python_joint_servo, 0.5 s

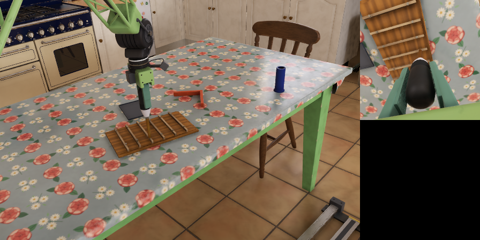R joints 4 44 94 -1 42 45, 914 -67 150, 1 -1 -100, -75 -66 0, 36. Torso joints 609. Base. Camera 28 -458 633, 83 26 -50, 25 -96 -7
arm.servo_j([0.075, 0.759, 1.639, -0.010, 0.730, 0.789])
arm.gripper.move(0.036)
torso.move(0.609)
base.move(0.000, 0.000, 0.000)

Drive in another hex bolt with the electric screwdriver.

arm.servo_j([0.075, 0.768, 1.645, -0.019, 0.716, 0.796])
arm.gripper.move(0.000)
